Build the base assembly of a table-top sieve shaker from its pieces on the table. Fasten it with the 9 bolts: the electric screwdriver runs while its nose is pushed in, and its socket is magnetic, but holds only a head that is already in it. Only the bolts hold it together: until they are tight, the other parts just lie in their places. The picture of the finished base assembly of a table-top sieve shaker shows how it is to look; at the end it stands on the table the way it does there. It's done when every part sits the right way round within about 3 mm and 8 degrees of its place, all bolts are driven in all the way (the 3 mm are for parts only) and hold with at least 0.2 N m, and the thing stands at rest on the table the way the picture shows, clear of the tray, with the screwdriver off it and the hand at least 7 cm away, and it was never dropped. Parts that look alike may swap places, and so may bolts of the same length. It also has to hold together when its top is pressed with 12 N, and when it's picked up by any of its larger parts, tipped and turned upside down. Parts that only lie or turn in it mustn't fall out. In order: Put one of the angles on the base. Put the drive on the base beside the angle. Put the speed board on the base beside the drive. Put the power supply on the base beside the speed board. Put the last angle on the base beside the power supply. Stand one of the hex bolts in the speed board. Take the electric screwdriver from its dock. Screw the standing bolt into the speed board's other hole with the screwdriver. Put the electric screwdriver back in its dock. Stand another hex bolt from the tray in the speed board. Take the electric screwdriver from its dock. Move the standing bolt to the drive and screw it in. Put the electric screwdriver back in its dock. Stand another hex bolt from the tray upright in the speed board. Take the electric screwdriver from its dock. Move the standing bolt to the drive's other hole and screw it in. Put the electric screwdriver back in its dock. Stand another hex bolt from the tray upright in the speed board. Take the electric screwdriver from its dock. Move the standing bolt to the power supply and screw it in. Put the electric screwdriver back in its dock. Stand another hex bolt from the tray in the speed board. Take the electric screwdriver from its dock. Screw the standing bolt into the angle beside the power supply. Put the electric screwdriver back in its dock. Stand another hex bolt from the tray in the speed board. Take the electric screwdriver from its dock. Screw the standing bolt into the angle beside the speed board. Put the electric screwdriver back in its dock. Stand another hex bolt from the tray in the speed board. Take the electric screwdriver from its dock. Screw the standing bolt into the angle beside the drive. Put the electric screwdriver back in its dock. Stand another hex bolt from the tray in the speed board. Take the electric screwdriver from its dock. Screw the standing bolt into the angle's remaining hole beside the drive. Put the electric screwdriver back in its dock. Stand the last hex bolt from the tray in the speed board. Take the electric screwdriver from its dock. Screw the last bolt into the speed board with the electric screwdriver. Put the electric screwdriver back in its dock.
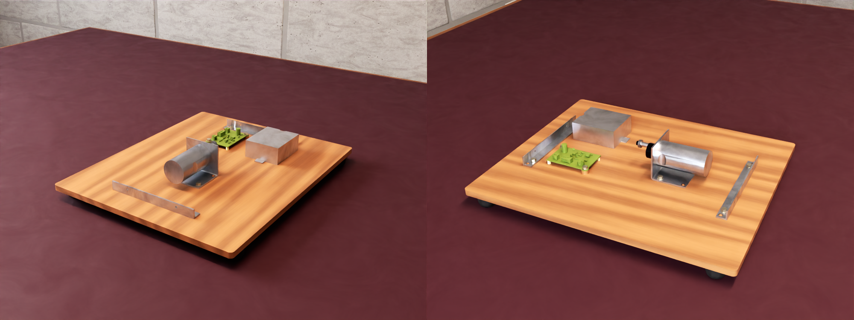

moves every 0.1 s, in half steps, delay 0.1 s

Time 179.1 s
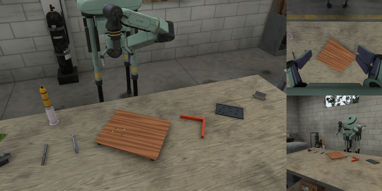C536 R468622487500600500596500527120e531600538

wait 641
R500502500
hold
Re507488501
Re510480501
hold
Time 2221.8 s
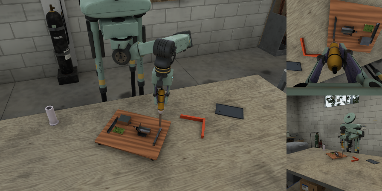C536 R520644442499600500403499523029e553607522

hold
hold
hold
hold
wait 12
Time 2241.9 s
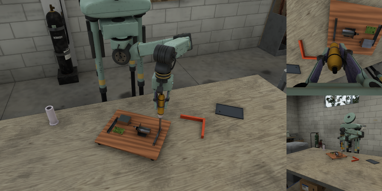C536 R520649439499600501403499523029e553609520

R500478500
R497462499
R488450500
R477448499
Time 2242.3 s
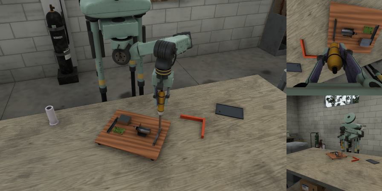C536 R518641439498600501403498523029e551605520

R458450503
R439454507
R421466510
R410478516
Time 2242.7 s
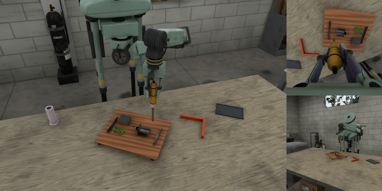C536 R504632441499600501403499523029e548599516

R398486519
R396492520
R394494519
R396494515
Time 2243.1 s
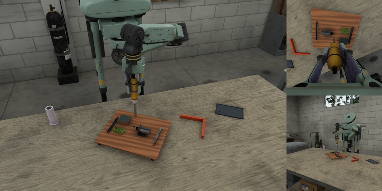C536 R484631445499600501403499523029e542593510

R397492513e467486450
R396490511e464504433
R397492513
R396494515e453502433
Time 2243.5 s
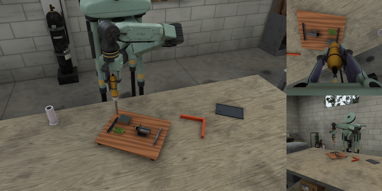C536 R462629448499600501403499523029e534590498

R394490516e446504429
R394490512e439496433
R398492510e432502433
R395494514
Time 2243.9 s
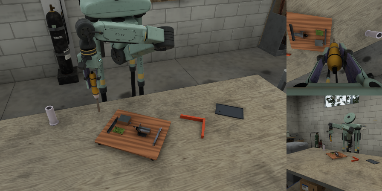C536 R436627452499600501403499523029e520590483

R399494512e423494449
R399490512e417506443
R400492515
R400494518e415496463
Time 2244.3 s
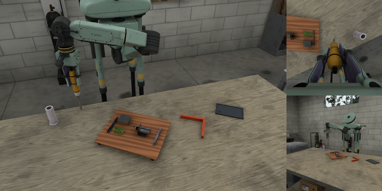C536 R416626455499600501403499523029e501590472

R400492518498500501500e407512458
R399494513
R399494512
R399496513
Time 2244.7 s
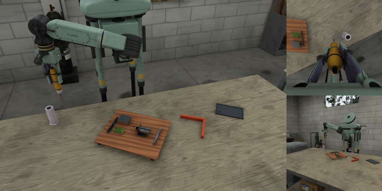C536 R394625458499600501403499523029e480590466

R416510511e423502491
R438528505
R462546501
R478558501
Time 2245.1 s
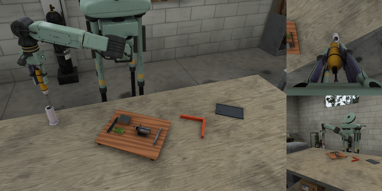C536 R379631460499600500403499523029e467591464

R490566503
R498566504
R501560502
R502554499
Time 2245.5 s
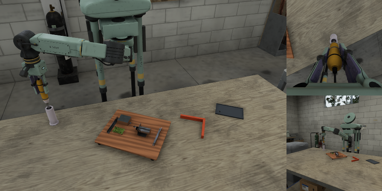C536 R378645461499600500403499523029e468597461

R500542500
R500528500
R499518498
R501512497
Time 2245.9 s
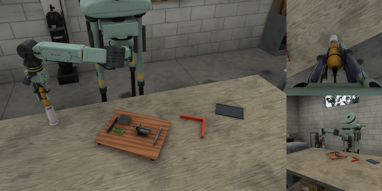C536 R378652461499600500403499523029e468600460

R500506500
hold
hold
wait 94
R498502501501500502527
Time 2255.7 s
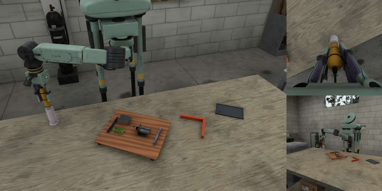C536 R378653461499600500403499523029e469600460

hold
hold
hold
hold
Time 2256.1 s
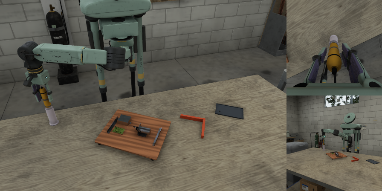C536 R378653461499600501403499523056e469601460

hold
R501494502
R501486502
R501474502
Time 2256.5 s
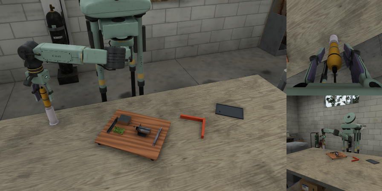C536 R378652461499600501403498523056e469600460

R500458500
R499444498
R499430498
R506428499499498498500
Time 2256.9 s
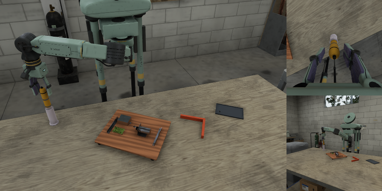C536 R378638461499600501403498523056e468595462

R516434500499496498500
R531452501500490500500e522484510
R549474502500480500500e540508498
R569494504500472500460e561520493
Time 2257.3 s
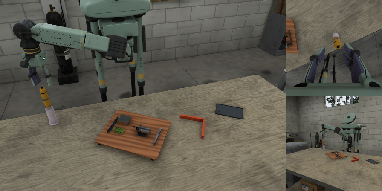C536 R387629461499600500401499512056e473592464

R586510509500466500460
R599516513502462499460
R605518512502460499467e604506526
R606520509502460499500
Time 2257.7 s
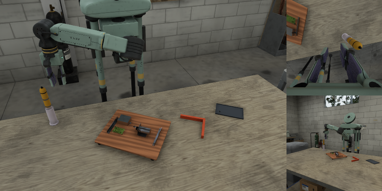C536 R406632463498600499401498487027e494594467

R602520506502462499500
R601520505501460497500
R600520506501460497500e589514548
R602522506502460499500
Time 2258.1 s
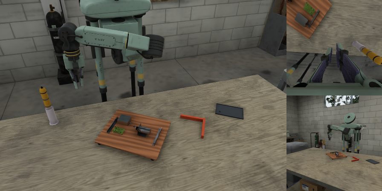C536 R428636464499600499409498458012e516596476

R607524506502460499500
R606524509502460499500
R604524513502460499500
R599524513502462499500e571526577
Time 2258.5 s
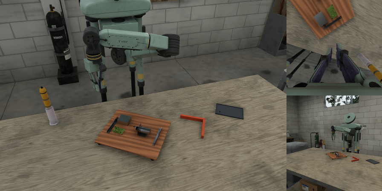C536 R451642465499600499426498433012e536600493

R601524512501462497500
R602522509501460497500
R601520507502460499500
R602518506502460499500e540502606
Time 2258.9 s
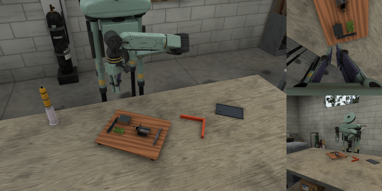C536 R473646467499600499449499414012e549606512

R607520506501460497500
R610520507501460497500
R603520504500460500500
R600520503500460500500
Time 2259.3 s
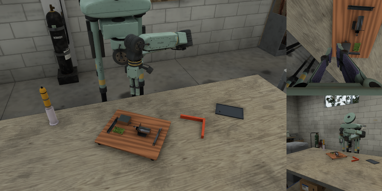C536 R496651468499600500477499403012e556609534

R599520508501462497500
R601522512501462497500e495486584
R604524510499460498500
R606522509499460498500
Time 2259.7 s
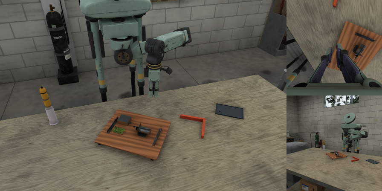C536 R518656470500600500506500400012e556609551

R608522508500460500500
R605522507502460499500
R605522507501460497500
R599522508499462498500
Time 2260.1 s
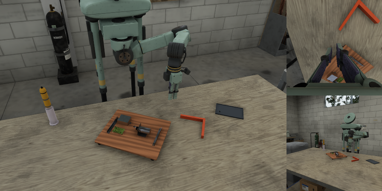C536 R541661471499600500536500407012e555612559

R599520508499460498500
R601518507499460498500
R598516507501462497500
R602520506501460497500
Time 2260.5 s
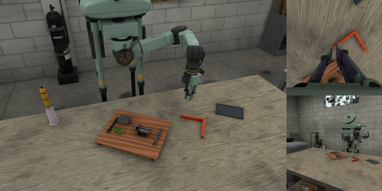C536 R563665473499600500562500422012e555613562

R603522508499460498500
R606526509500460500500
R603524508500462500500
R598528507499464498500
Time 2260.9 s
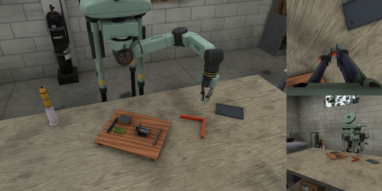C536 R589671475498600500585501447012e556616559

R584538503500468496500
R568550498501476497500
R554556497499484498500
R536552498499490498500
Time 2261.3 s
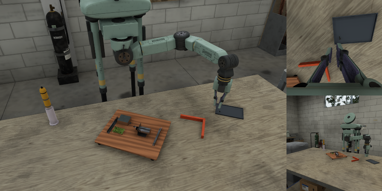C536 R602680475499600500592501461012e558621554

R518540499
R505524497
R501512497
hold
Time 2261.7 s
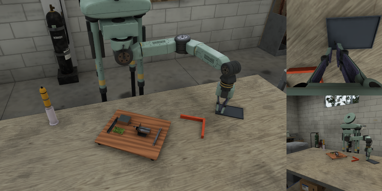C536 R605686475499600500593501463012e559624553

R499500498
hold
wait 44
R502502503
R504502507
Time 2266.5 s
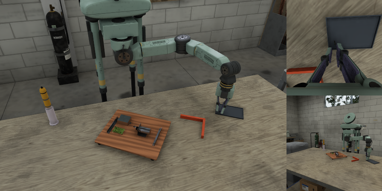C536 R605686475500600500593500462012e559624553

R508506514
R512510521500502500500
R512510521
R509506516
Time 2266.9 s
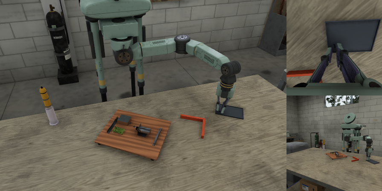C536 R607688478500600500592500462012e558625555

R505506509
R502510503
R500510500
R500510500
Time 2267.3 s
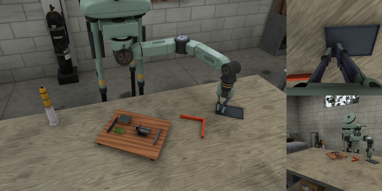C536 R608690480500600500592500462012e558626556

hold
R499506498
hold
R500502500
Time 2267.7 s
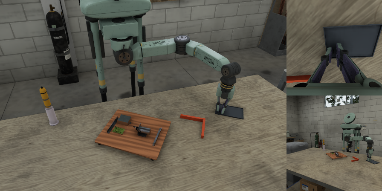C536 R608691480500600500592500462012e558627556

R501500502500500500495
hold
R500500500
hold
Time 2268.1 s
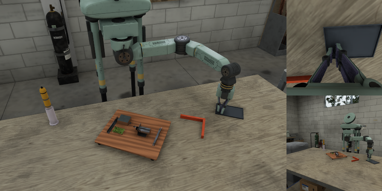C536 R608691480500600500592500462007e558627556

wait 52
R500498500
R500496500
R499486498500502500500
R498474497500506500500
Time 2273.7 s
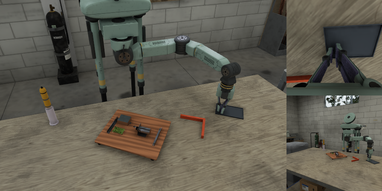C536 R608690480500600500592500462006e558626556

R491464492500512500500
R480458486500518500500e499486498
R466460473500528500500
R451470461500534500500
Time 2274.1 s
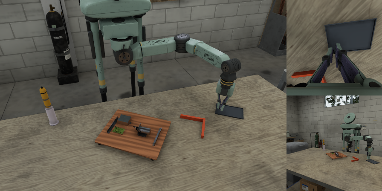C536 R604682478500600500587500452006e558623555

R436482449500538500500
R430492441501540502500
R425498437501540502500
R420498433500540500500
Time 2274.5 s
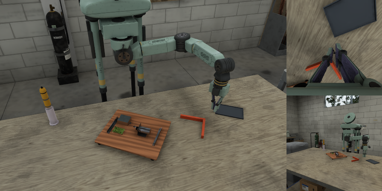C536 R590679466500600500570500428006e559621550

R423498433500540500500
R425498432500542500500
R426500434498540501500
R422498432499540503500
